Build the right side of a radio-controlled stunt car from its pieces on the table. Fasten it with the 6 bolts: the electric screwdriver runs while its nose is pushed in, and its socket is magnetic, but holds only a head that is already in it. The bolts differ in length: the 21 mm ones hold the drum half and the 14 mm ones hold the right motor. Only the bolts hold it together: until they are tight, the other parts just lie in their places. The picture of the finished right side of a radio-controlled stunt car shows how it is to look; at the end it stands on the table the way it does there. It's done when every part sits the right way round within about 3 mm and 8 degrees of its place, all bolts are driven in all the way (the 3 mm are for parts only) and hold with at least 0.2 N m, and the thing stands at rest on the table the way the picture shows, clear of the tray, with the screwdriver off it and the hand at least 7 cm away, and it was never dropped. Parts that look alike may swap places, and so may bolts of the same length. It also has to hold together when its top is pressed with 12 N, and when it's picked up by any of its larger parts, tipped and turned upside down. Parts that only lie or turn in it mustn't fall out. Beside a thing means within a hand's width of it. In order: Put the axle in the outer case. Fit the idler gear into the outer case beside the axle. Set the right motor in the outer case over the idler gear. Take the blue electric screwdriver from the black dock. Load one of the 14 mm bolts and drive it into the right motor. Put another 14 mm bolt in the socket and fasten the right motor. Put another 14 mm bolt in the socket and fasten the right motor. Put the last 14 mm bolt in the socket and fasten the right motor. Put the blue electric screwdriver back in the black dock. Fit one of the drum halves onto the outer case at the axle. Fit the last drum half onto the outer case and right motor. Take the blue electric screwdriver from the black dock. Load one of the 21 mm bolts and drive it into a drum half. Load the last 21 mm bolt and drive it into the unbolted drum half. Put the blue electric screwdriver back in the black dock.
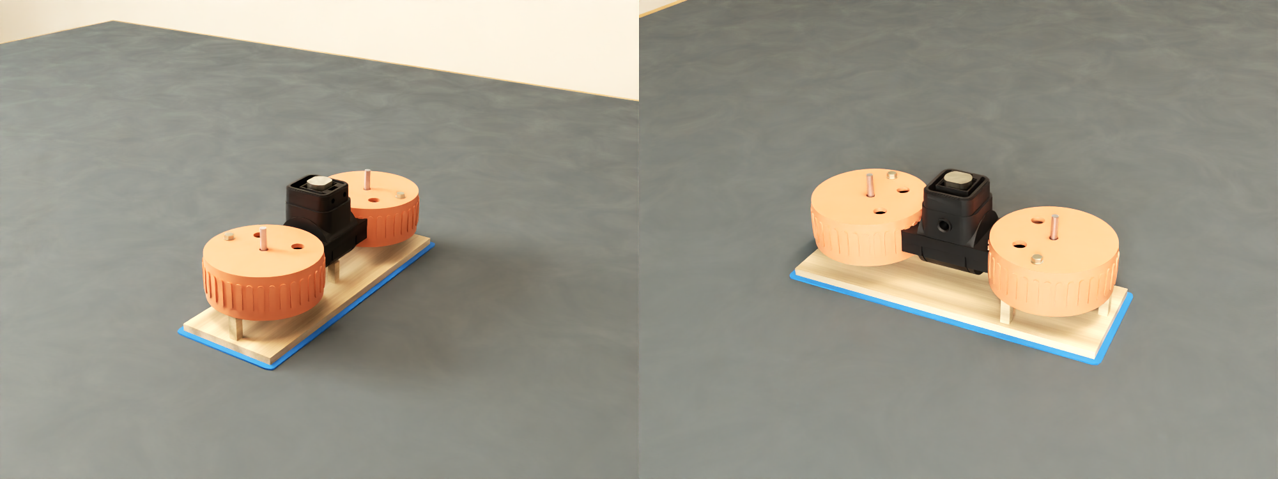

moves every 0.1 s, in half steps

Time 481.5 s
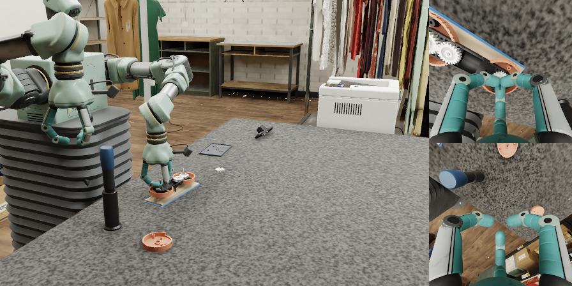C517 R423567480500600500477500403025t500479633i518510633m482510632e354523484 L459625552503600502550500414001t500508632i508495632m494495632e467544617

Lt500504500i503498500m496498500
Lt500505500i504498500m496498500
Li504498500m496498500
Lt500503500i503498500m496498500
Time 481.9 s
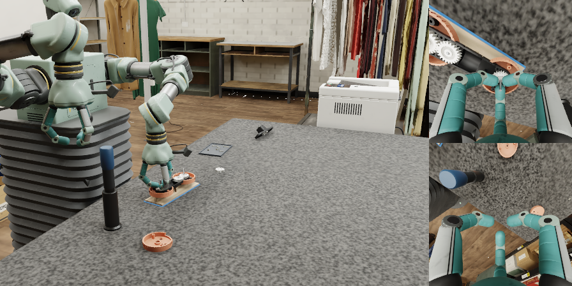C517 R423567480500600500477500403025t500479633i518510633m482510632e354523484 L459625552503600502550500414009t500513631i511493632m490494631e467544617

L500498502t500502500i501499500
Lm498499501
hold
L498496502
L498490502
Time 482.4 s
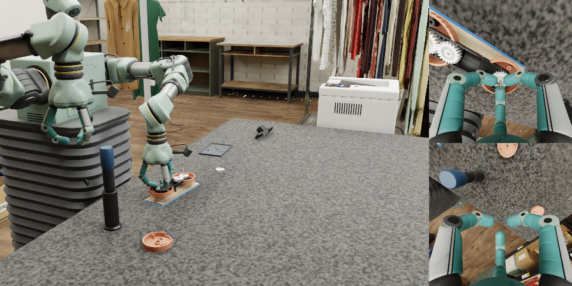C517 R423567480500600500477500403025t500479633i518510633m482510632e354523484 L459625552503600502550500414013t500514631i512492632m488492631e467544617

L498480502t500499500i499501500m500500501
L498466502
L498450504t500500501i500500501
L500438504
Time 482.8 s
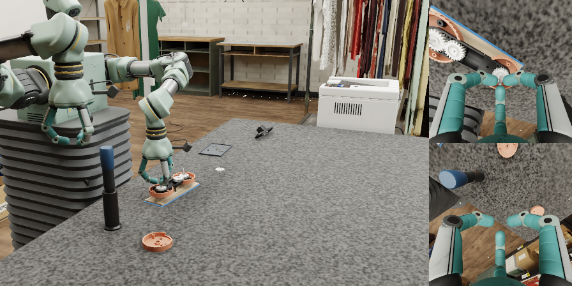C517 R423567480500600500477500403025t500479633i518510633m482510632e354523484 L459620552503600502550500414012t500514632i512493632m488492632e467542618

L500434502t500501501i501500501
L500438500m499500501
L498452500
L500466500
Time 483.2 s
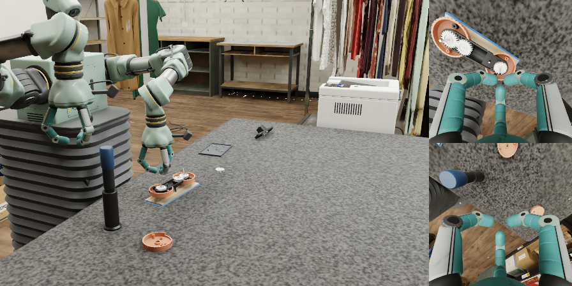C517 R423567480500600500477500403025t500479633i518510633m482510632e354523484 L459612551503600502550500414013t500515632i513493632m487492633e467536618

hold
hold
hold
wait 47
L501498506t500505500i505497500m496498500
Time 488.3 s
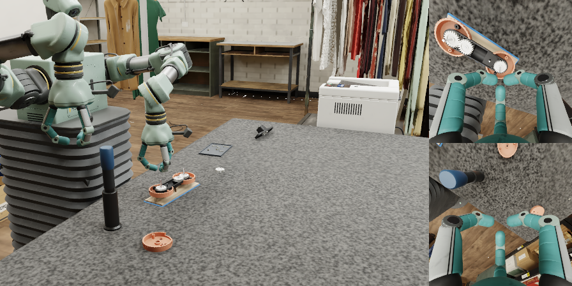C517 R423567480500600500477500403025t500479633i518510633m482510632e354523484 L459610551503600502550500414013t500515632i513493632m487492633e467534618

L506498513500496500500t500514501i512493500m489493500
L515500526500490500500t500515502i513493500m488493500
L534504549498480500500
L552506571498472500500t500504500
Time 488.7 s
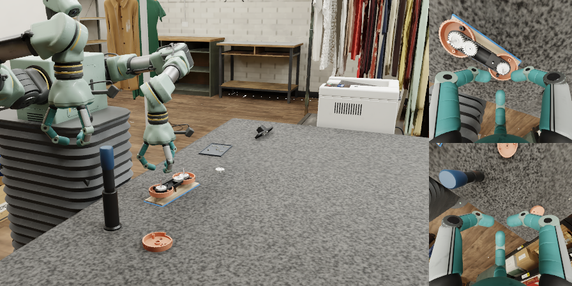C517 R423567480500600500477500403025t500479633i518510633m482510632e354523484 L461610554503600502554500416040t500529634i524486633m476486633e468534621

L569512595498462502500
L581512612498456502500t500500499
L588512621498452502500t500500499
L591508625498450502500
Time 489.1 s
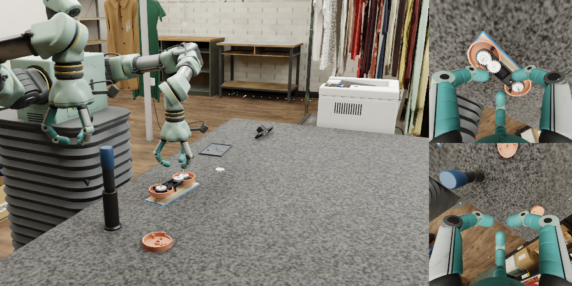C517 R423567480500600500477500403025t500479633i518510633m482510632e354523484 L471612567502600501568500427043t500530633i526485633m475485633e477535637

R498496502 L591506627498448502500
L591506627498448502500
L591508625498450500500
L589512625500450500500
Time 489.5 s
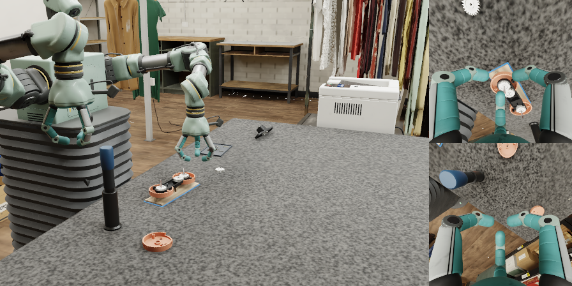C517 R423567480500600500477500403025t500479633i518510633m482510632e354523484 L487614588501600500587500451043t500530633i526485633m475485633e482536656

L586518621500450502500
L580524618500452502500
L572534603500458502500
L558542584500466500500
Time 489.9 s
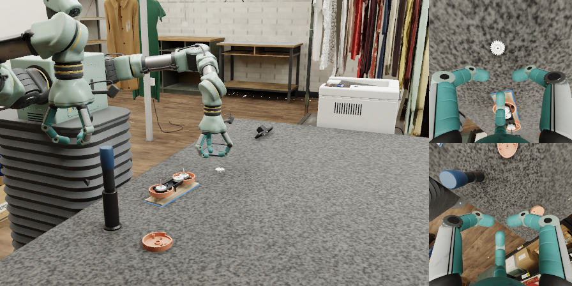C517 R423567480500600500477500403025t500479633i518510633m482510632e354523484 L500617606500600500597500475043t500530633i526485633m475485633e484539672

L541550558500476500500
L524550537500484500500
L512542519
L505530509
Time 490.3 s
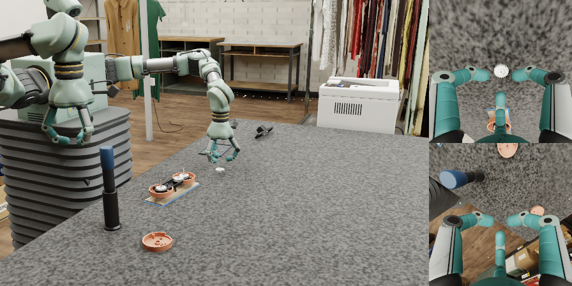C517 R423567480500600500477500403025t500479633i518510633m482510632e354523484 L505625613499600500599501485043t500530633i526485633m475485633e484544677

hold
hold
hold
hold
hold
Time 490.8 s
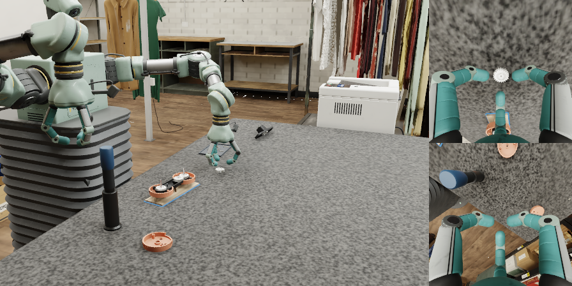C517 R423567480500600500477500403025t500479633i518510633m482510632e354523484 L506627613499600500599501486043t500530633i526485633m475485633e484546677

L500498502
hold
hold
L498498502
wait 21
L498500502
L498502502
L498506500
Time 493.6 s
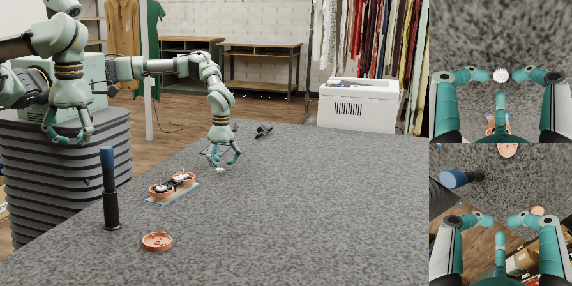C517 R423567480500600500477500403025t500479633i518510633m482510632e354523484 L505628613499600500599501486043t500530633i526485633m475485633e484546677

L496512500
L496518498
L496522498
L498522498
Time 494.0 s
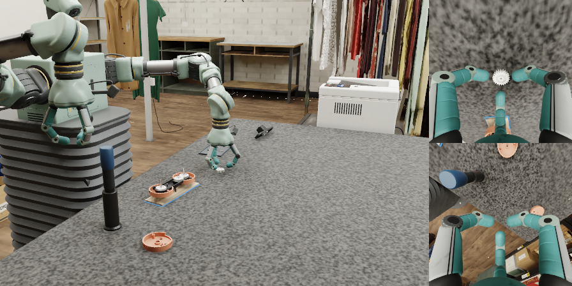C517 R423567480500600500477500403025t500479633i518510633m482510632e354523484 L505631613499600500599501486043t500530633i526485633m475485633e484548676

L498518500
L498512502
L498508502
L498504502
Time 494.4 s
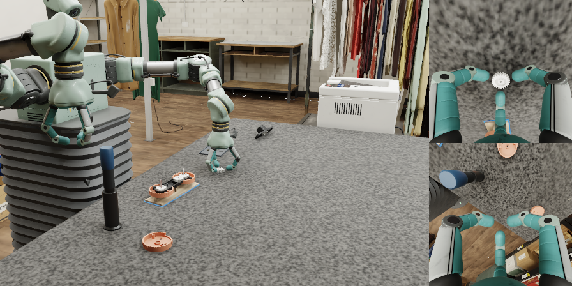C517 R423567480500600500477500403025t500479633i518510633m482510632e354523484 L505633613499600500599501486043t500530633i526485633m475485633e485549676

hold
hold
Lt500494500i495502500m505503500
hold
hold
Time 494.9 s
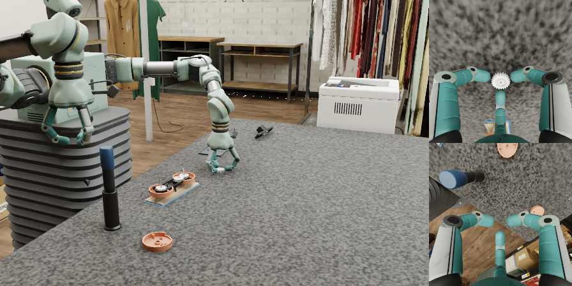C517 R423567480500600500477500403025t500479633i518510633m482510632e354523484 L505634613499600500599501486036t500526633i523487633m478487633e485550675

Lt500496500i496503500m505503500
Li496503500m505503500
Lt500497500i496503500m505503500
Lt500502500i495502500m500500499
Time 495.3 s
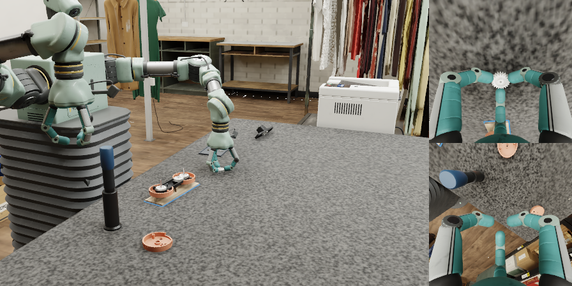C517 R423567480500600500477500403025t500479633i518510633m482510632e354523484 L505633613499600500599501486028t500523633i519489633m481489633e485550675

Lt500501499i499500499m502501498
Lt500498498i496502497m505503497
Li496502497m506504497
hold
Lt500497499
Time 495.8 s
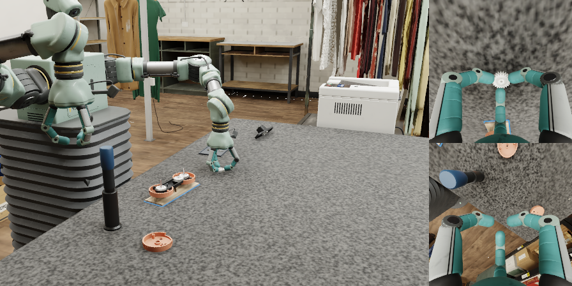C517 R423567480500600500477500403025t500479633i518510633m482510632e354523484 L505633613499600500599501486026t500523632i518490632m483490632e485550676

Li495502498m506504497
Lt500496498i494503497m507504496
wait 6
L498496502
L498494502
L498482502
L500466502
L498446498
L491428495500496500500
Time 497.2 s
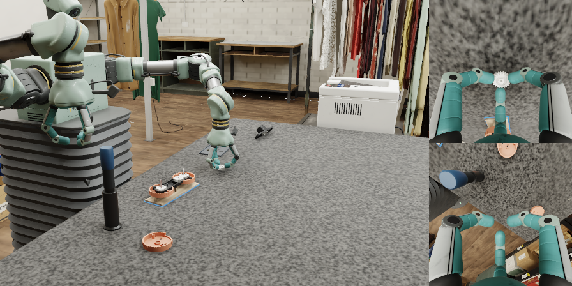C517 R423567480500600500477500403025t500479633i518510633m482510632e354523484 L505631613499600500599501486026t500523632i518490632m483490632e484547676

L479420478500488500500
L465422462500476500500
L446434436500462500500
L430448415500450500500
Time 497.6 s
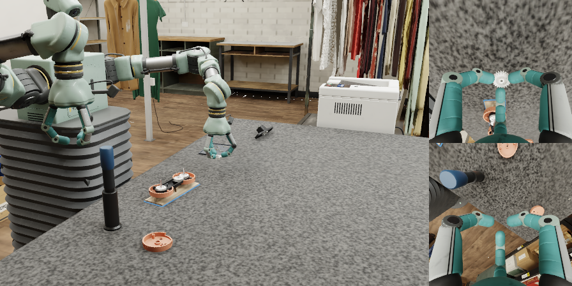C517 R423567480500600500477500403025t500479633i518510633m482510632e354523484 L501618607500600500600500496025t500523632i518490632m483490632e484541673

L418462401500442500500
L413474391500436500500
L411484389500434500500
L409490388500434500500
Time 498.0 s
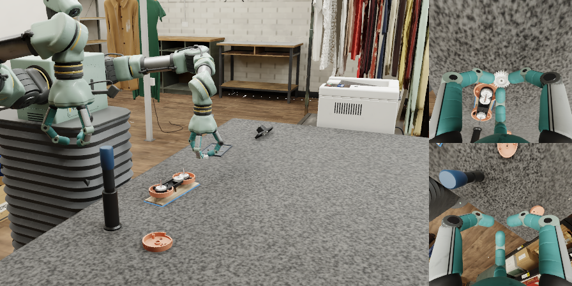C517 R423567480500600500477500403025t500479633i518510633m482510632e354523484 L489614591500600500596500527025t500523632i518490632m484490632e483539660

L409492388500434500500
L407490386498434500500
L409488386498434500500
L411490389498436500500
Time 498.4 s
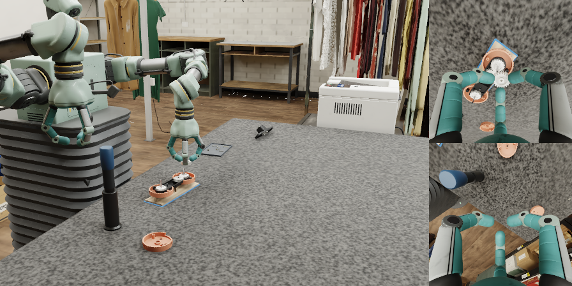C517 R423567480500600500477500403025t500479633i518510633m482510632e354523484 L477613576500600501583500555025t500523632i517490632m484490632e480541643

L423502404498444500500
L437516425500456500500
L456532451500470500500t500496499i496502498m504503498
L473540475500482500500t500497500m503502500
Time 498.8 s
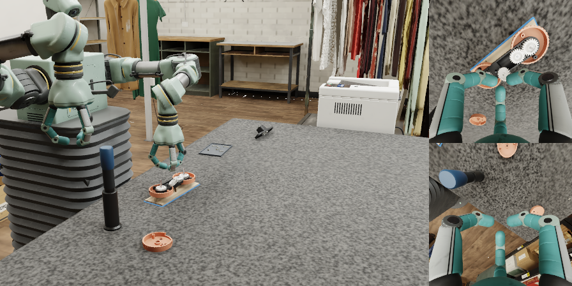C517 R423567480500600500477500403025t500479633i518510633m482510632e354523484 L465614560500600501563500578014t500519630i512493629m489493629e474544629

L503492510500504500500t500497500i498501500
L512478517t500497500i497501500m502501500
Li497502500m502501500
Lt500497500m503502500
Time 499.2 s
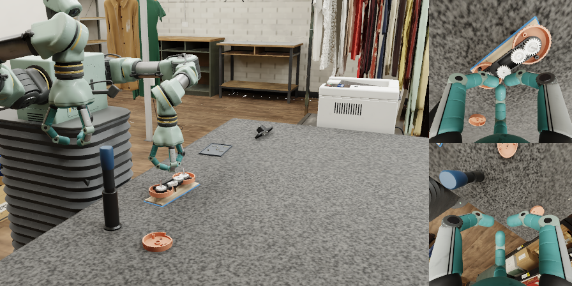C517 R423567480500600500477500403025t500479633i518510633m482510632e354523484 L465614560500600501564500577008t500515630i509494629m492495629e475544629

Li498502500
Lt500497500i498501500m503502500
Li497501500
Lt500497500i497501499m503501499
